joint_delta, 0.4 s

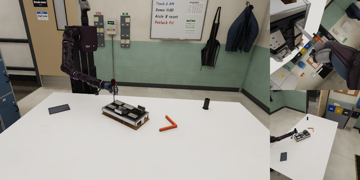R joints 33 25 -49 68 -6 3 -47, 652 -91 169, 99 -10 -10, 8 98 -15, 0, tips 30 53 86, 17 29 60, 5 28 60, -7 24 56, -18 24 55. Torso joints 773. Base. Camera 1539 -703 671, -68 61 -41, 66 75 2

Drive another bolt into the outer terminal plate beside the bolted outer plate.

R501513496532503478505500t499502499i502509485m500511490r499511489l499510482 B500500500
